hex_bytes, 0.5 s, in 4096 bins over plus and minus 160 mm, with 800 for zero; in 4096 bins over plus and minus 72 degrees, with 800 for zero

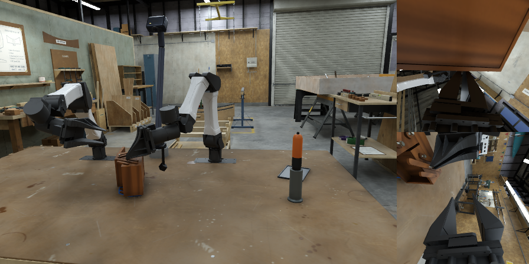R -328 199 901, 95 26 -19, 28 -96 8, 40. L -254 285 945, -90 16 -41, 41 0 -91, 6. Camera 419, -1 21 98, 100 3 0

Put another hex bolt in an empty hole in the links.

80080080080080080076A81180E8037F88087FCFFF
